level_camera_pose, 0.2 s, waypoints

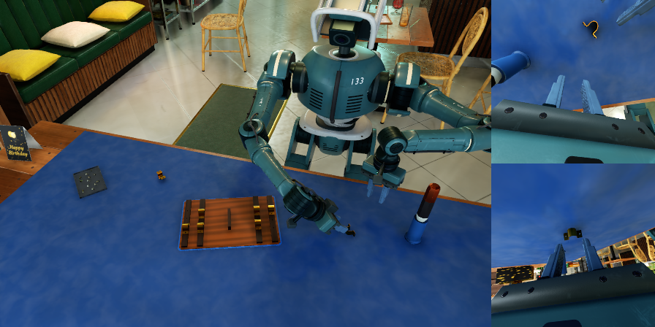R 257 847 714, 67 71 20, -30 2 95, 34. L 374 796 779, 0 100 0, -73 0 69, 30. Base. Camera 1663, -2 64 76, 100 3 0
R564712429567571520470502595034 L593699445500600500427500569030 B500500500

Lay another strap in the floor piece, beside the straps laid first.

R565714428568571520471500596034
